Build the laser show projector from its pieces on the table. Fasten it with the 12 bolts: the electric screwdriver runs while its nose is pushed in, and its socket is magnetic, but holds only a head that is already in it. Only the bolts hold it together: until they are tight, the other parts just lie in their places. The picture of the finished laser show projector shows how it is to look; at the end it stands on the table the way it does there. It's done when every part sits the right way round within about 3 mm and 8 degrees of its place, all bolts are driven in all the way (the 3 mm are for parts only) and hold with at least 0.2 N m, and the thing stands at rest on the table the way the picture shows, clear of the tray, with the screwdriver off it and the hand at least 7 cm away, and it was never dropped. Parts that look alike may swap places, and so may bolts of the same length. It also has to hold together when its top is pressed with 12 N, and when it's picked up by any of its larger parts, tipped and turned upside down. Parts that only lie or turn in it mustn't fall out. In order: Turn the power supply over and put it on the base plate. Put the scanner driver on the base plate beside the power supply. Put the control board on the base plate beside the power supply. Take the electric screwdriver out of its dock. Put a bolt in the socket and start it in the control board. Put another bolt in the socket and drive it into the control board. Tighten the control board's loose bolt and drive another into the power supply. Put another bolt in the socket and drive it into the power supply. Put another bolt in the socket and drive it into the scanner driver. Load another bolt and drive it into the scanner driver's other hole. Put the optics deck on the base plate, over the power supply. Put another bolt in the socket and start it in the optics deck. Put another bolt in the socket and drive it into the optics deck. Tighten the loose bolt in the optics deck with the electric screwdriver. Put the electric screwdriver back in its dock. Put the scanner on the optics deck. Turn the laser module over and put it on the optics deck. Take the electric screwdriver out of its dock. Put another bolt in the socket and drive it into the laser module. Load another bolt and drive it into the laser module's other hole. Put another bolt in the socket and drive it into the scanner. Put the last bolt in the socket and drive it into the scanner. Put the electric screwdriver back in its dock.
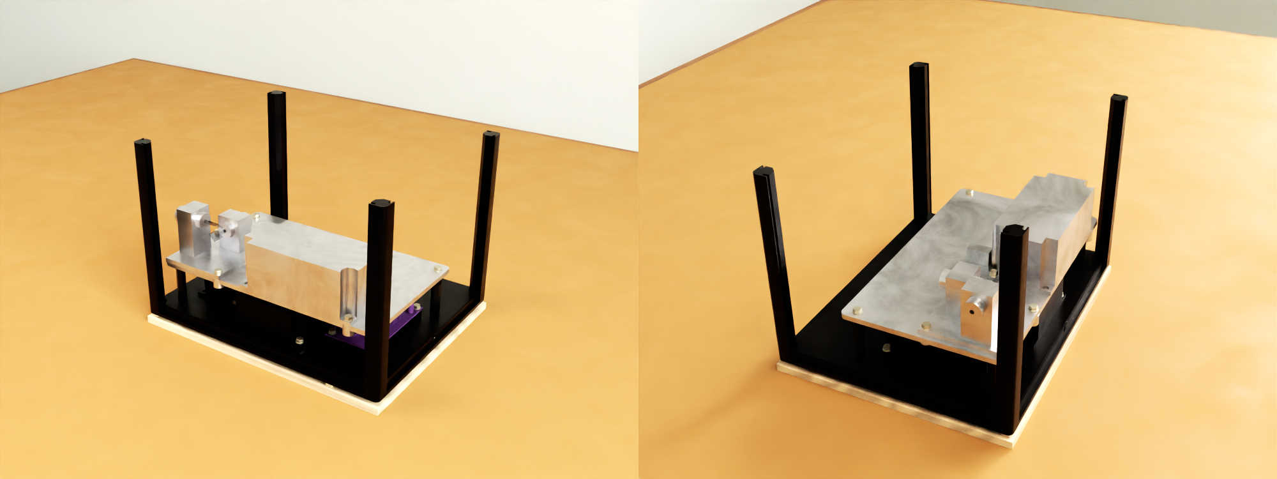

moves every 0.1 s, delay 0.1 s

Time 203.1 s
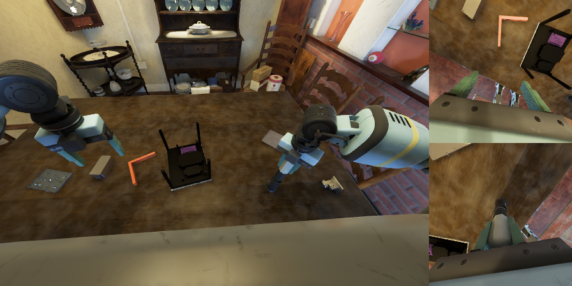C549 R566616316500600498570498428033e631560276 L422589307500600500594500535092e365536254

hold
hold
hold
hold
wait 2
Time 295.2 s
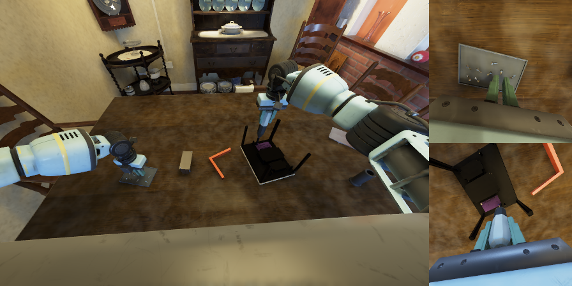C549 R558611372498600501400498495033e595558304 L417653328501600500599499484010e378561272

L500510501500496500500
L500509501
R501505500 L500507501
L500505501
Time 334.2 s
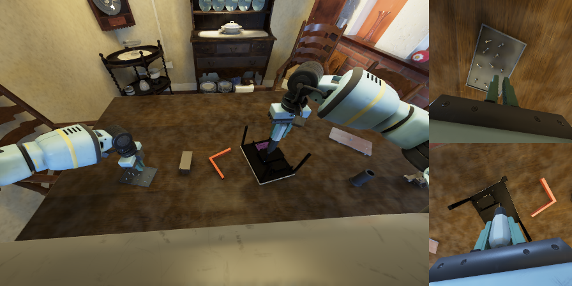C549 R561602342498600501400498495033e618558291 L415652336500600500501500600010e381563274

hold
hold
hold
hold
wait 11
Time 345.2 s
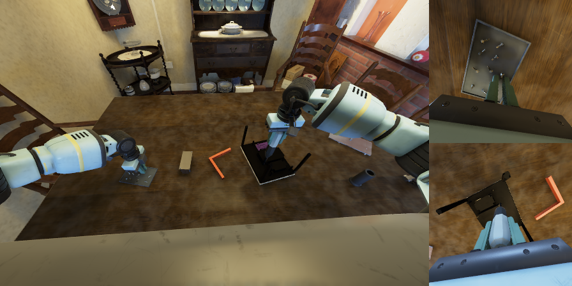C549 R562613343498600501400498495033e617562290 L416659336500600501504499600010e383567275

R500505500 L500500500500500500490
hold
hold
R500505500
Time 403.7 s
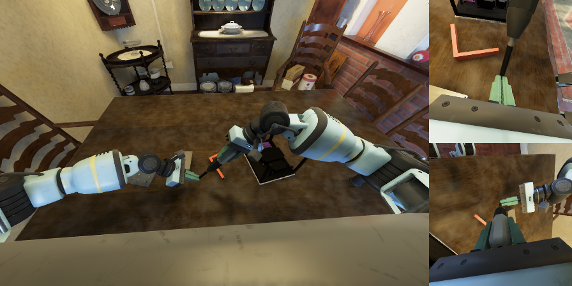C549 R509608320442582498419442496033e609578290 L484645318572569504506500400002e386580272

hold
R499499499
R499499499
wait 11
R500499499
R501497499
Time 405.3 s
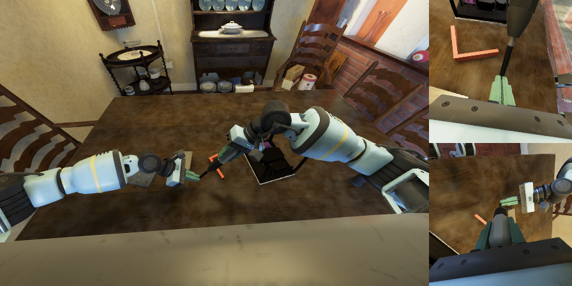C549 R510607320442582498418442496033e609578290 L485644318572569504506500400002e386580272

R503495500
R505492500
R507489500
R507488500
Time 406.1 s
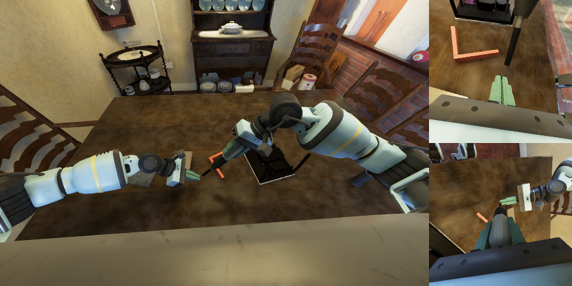C549 R514602320442581497419442496033e613575289 L485644318573569504506500400002e387580272

R502496500
hold
hold
hold
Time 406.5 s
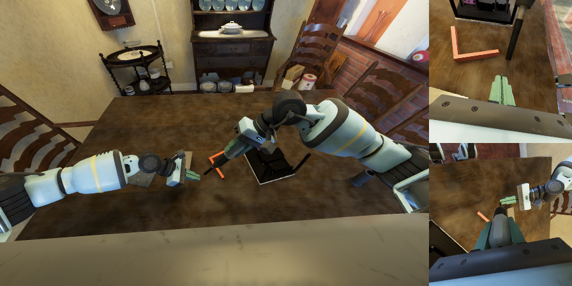C549 R515600320442581497419442496033e613574289 L485644318573569504506500400002e387580272

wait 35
R499500500
R497502500
R495505499
R494508499
R493509500
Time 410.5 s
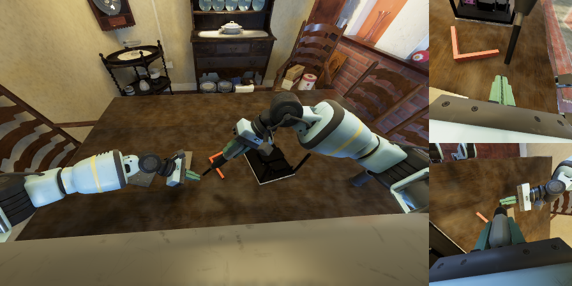C549 R513602320442581497419442496033e612575289 L485644318572569504506500400002e387580272

R493509501
R494508501
R495506500
R497504500 L500499499
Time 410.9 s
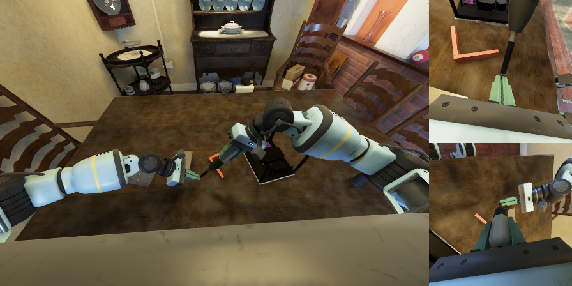C549 R511606320442581497419442496033e610577290 L485644318572569504506500400002e387580272

R498504499
R498503499
R497502499
R497503500
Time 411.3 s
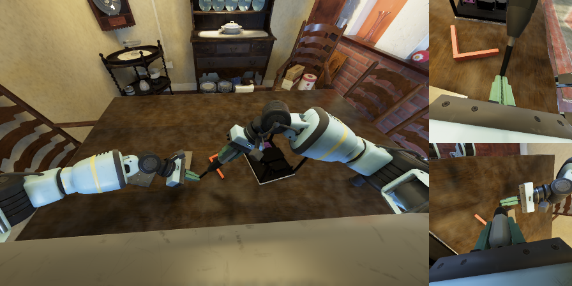C549 R510608320442581497419442496033e609578290 L484645318572569504506500400002e386580272

R497503500
R498503500
R498503499 L502497500
R498503499
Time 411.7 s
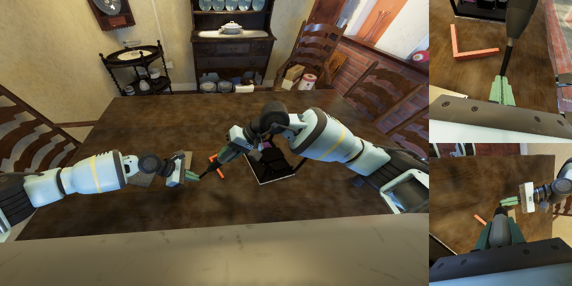C549 R509608320442581497419442496033e609578290 L484645318572570504506500400002e386580272

hold
R499501499
R500499499
R500498499
R501498499
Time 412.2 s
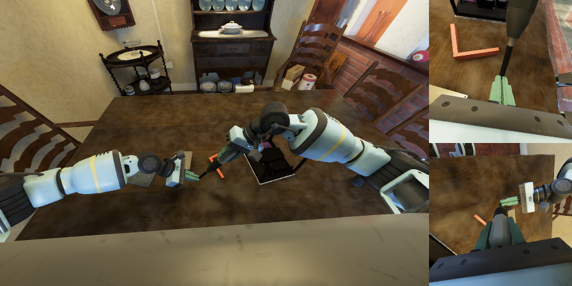C549 R509608320442581497419442496033e609578290 L484645318572570504506500400002e386580272

hold
R500500499
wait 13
R498501499
R498502500
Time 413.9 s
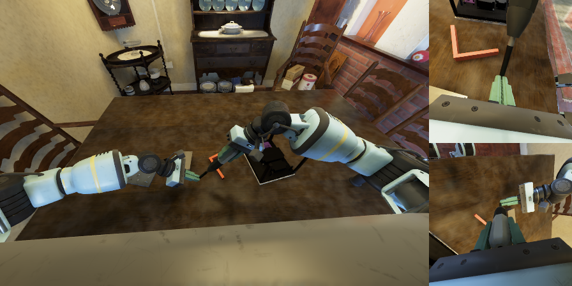C549 R510608320442581498419442496033e610578290 L484644318572569504506500400002e386580272

R498502500
R497503500
R497503499
R497503499
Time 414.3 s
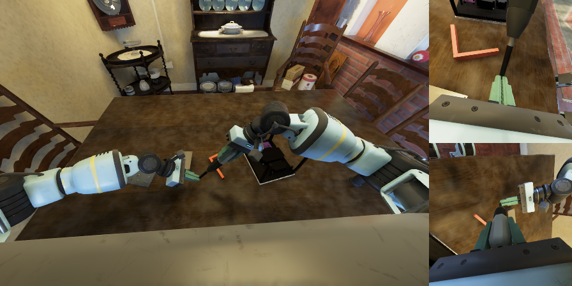C549 R509608320442581497419442496033e609578290 L484645318572569504506500400002e386580272

R498503499
R498503499
hold
R500500499
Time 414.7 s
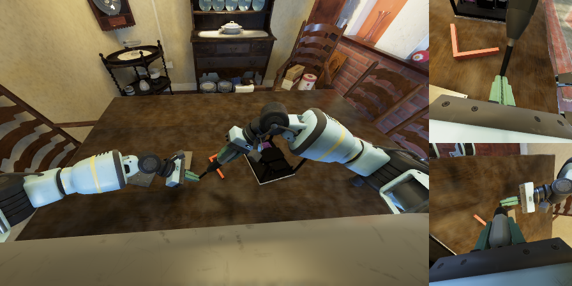C549 R509609320442581497419442496033e609579290 L484645318572570504506500400002e386580272

R501499499
R501498500
hold
R500499500
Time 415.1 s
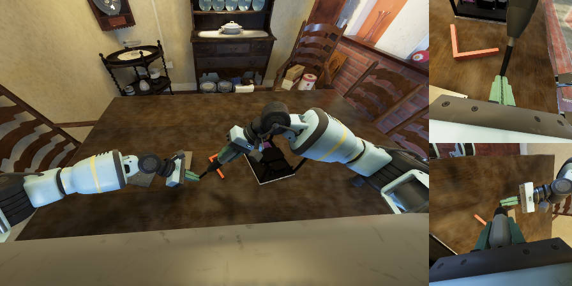C549 R510608320442581497419442496033e609578290 L484645318572569504506500400002e386580272

hold
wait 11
L502499500500500499522
hold
L500500500
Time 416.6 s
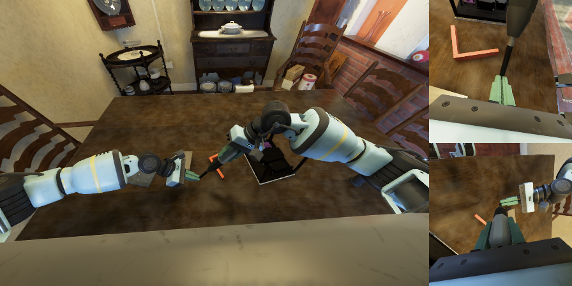C549 R510608320442581497419442496033e609578290 L485644318572569504506500400006e386580272

hold
hold
hold
hold
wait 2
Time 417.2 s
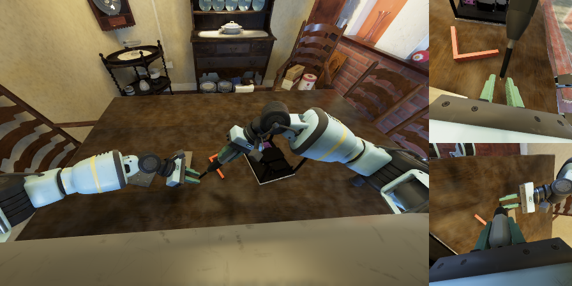C549 R510608320442581497419442496033e609578290 L485644318573568504506500400024e386580272

hold
R500499500
hold
hold
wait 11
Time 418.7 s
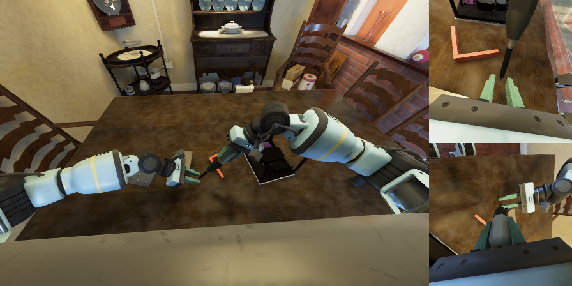C549 R510608320442581497419442496033e609578290 L485644318573568504506500400024e386580272

hold
hold
hold
hold
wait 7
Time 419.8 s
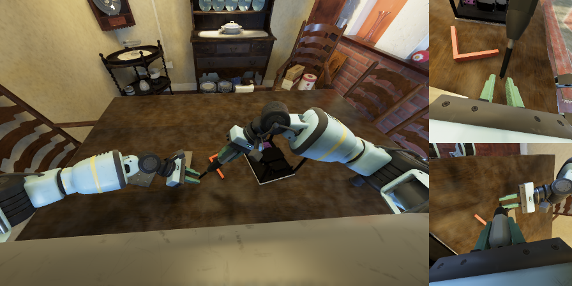C549 R510608320442581497419442496033e609578290 L485644318573568504506500400024e386580272

hold
hold
hold
hold
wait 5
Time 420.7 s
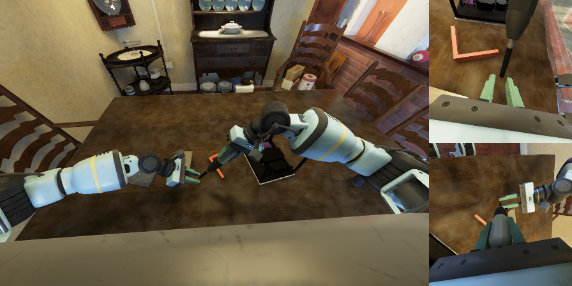C549 R510608320442581497419442496033e609578290 L485644318573568504506500400024e386580272

R501498500 L500501500
R502496500 L499502500
R504494501 L496504500501501500503
R506492501 L492505500503503501500
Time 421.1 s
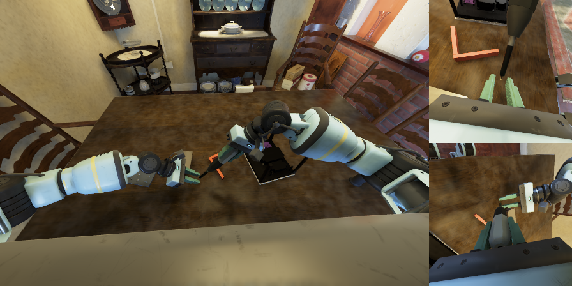C549 R510607320442581497419442496033e609578290 L484645318573568504506500400024e386581272

R510491502500500499500 L488506501507507503495
R515489504501500498500 L484507502511511504500
R520489506501500497500 L480507502516516506500e494495497
R525489506500500496500 L476506503520522507500
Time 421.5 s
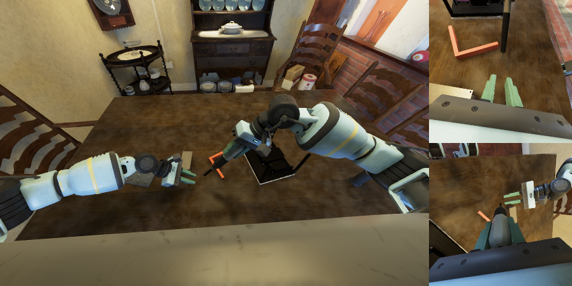C549 R515604322444583498417444496033e612576289 L478648318570571504493513401021e385581270

R530490508500501494500 L474503505524528509497
R536492511501500493500 L471502505527532510507
R538495513501500492500 L469500505528536511500
R536496514501500492500e511485496 L467500504527538511500e491488497
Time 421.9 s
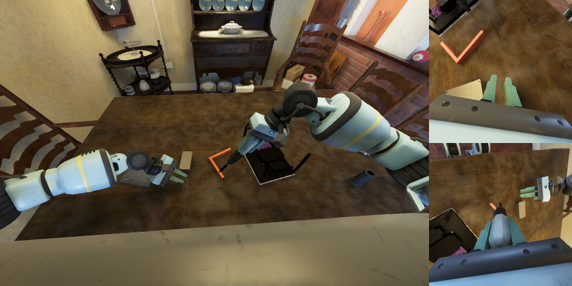C549 R530600326452588499412452495033e617570287 L466649320561579504450543425018e382578268

R536497514501500491500 L466500504526539511497
R537496512500500491500 L466501504524540511500
R537496511500500491500 L467501504523541511500
R536496511501500492500 L468502505522541511500
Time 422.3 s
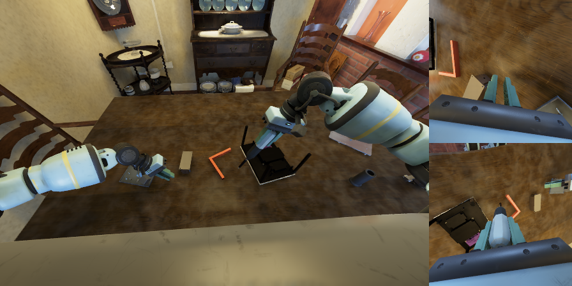C549 R545599331465594499406465495033e622565285 L451649323549587503414549486015e378574266

R535497512501500492500 L469502505520542510497e496491499
R534497512501500491500 L469501504518543510507
R534497512501500491500 L467500505517544511500
R534498512500500491500 L467501505516545511500
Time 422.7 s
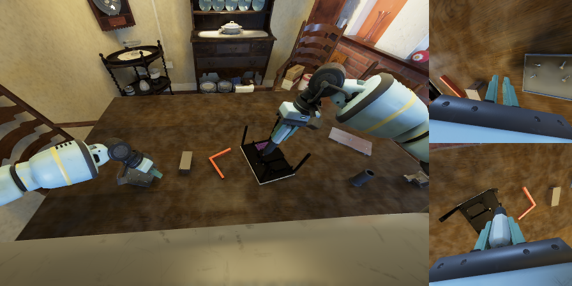C549 R561598337478597500403478495033e625561283 L437650325537593502421530553012e376570265

R535499513501500491500 L468499506514545510500e497491500
R535500512501500492500 L467500506513545510500
R532501511501500493500 L467501505511546510497
R527504509500500494500 L467502504509546510506
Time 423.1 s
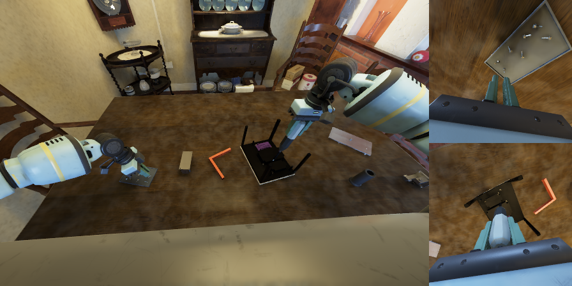C549 R576599342490600501401490494033e626559282 L423650328523597502471505596011e374567265

R521505507500500495500 L467502505508546510500e499493502
R515505506500500496500 L468502505506546510500
R509503504501500497500 L472501504504543509500
R504503502 L475502502503537507500
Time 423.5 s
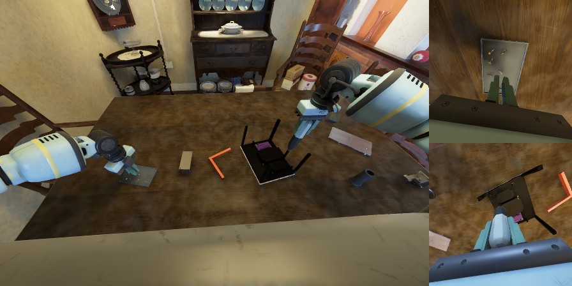C549 R584601345497600501400497494033e627558282 L410651330509600500539496592008e373565265

L479502502502530506500
R500500500 L483503502501524505500
L489503502500517504500
L493503501500510502500
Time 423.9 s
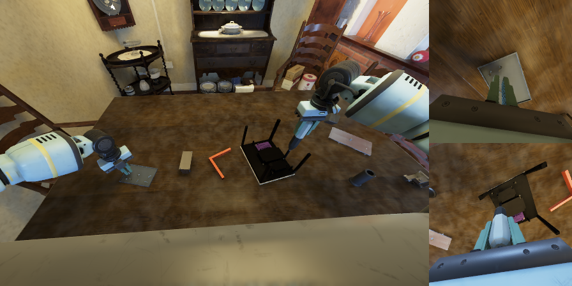C549 R585602346498600502400498494033e627558282 L402652330501600501573499568008e373565265

L497502500500505501500
hold
hold
L500500500
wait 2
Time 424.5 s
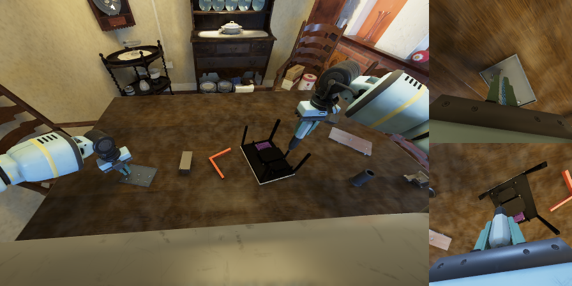C549 R585602346498600502400498494033e627558282 L400653330500600500578500563008e374565265

hold
hold
hold
hold
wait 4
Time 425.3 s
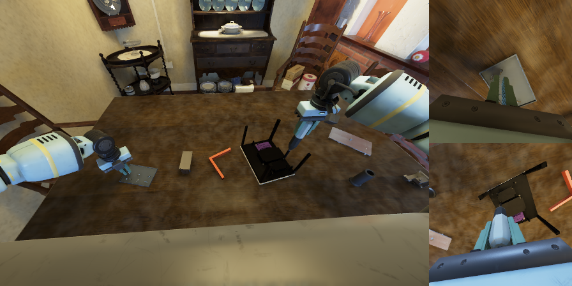C549 R585602346498600502400498494033e627558282 L400653330500600500578500563008e374565265

hold
hold
hold
hold
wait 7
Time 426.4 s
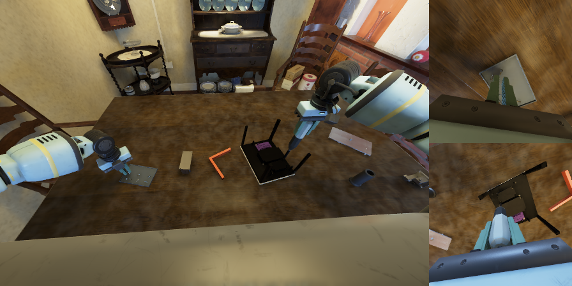C549 R585602346498600502400498494033e627558282 L400653330500600500578500563008e374565265

hold
hold
hold
hold
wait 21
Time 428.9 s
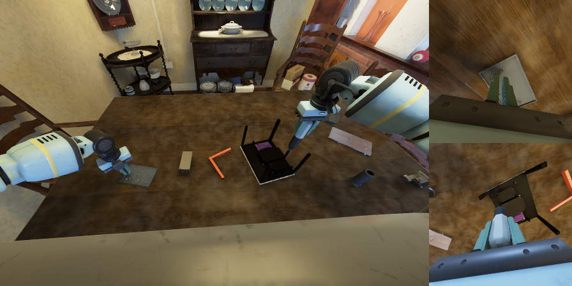C549 R585602346498600502400498494033e627558282 L400653330500600500578500563008e374565265

hold
hold
hold
hold
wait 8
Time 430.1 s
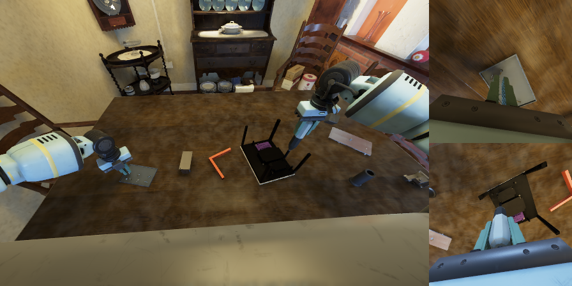C549 R585602346498600502400498494033e627558282 L400653330500600500578500563008e374565265

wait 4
R500499499
R500501499
R500503499
R500503500
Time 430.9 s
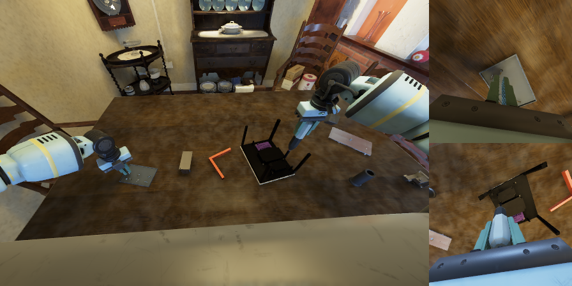C549 R585603345498600502400498494033e627559281 L400653330500600500578500563008e374565265

R500503500
R500504501
R500504501
R500504500
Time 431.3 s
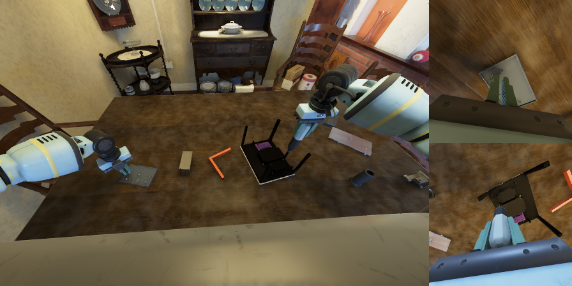C549 R585605346498600502400498494033e627559281 L400653330500600500578500563008e374565265

R499504499
R500504499
R500503499
R500503499
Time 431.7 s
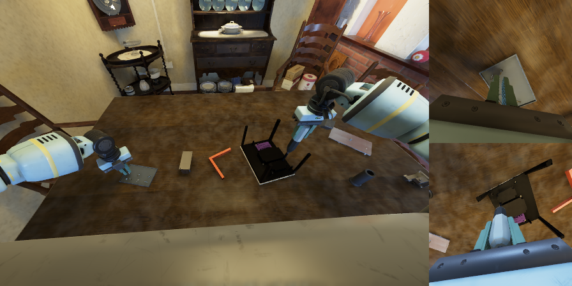C549 R585607346498600502400498494033e627560281 L400653330500600500578500563008e374565265

R499503499
R499503500
R500503500
R500503500
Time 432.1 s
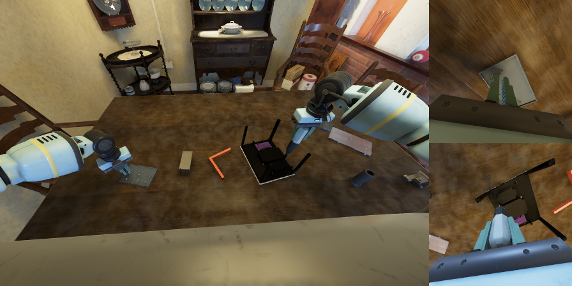C549 R585609345498600502400498494033e627561281 L400653330500600500578500563008e374565265

R500499500
hold
hold
hold
hold
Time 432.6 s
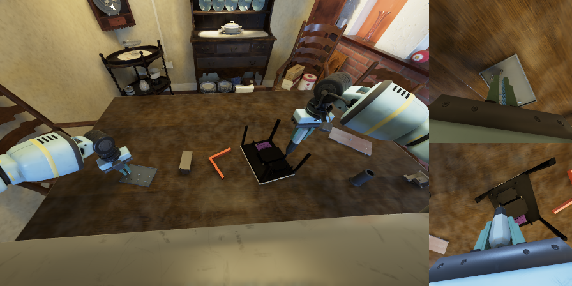C549 R585610345498600502400498494033e627561281 L401653330500600500578500563008e374565265

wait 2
R500499499
R500498499
R500497499
R499497500
R499497500
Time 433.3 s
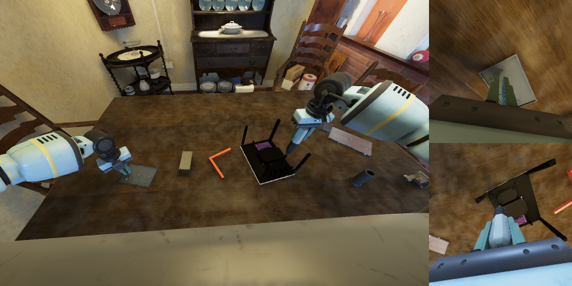C549 R585609345498600502400498494033e627561281 L400653330500600500578500563008e374565265

R499499499
R500501499
R500503500
R500504500
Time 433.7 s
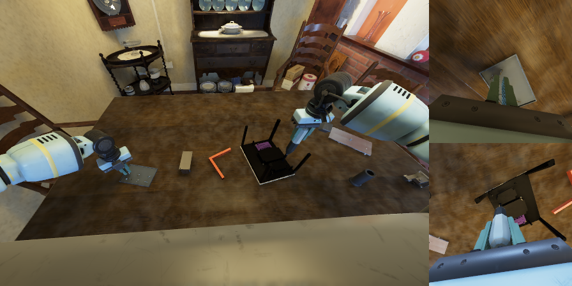C549 R585610345498600502400498494033e627561281 L400653330500600500578500563008e374565265

R500499500
hold
hold
hold
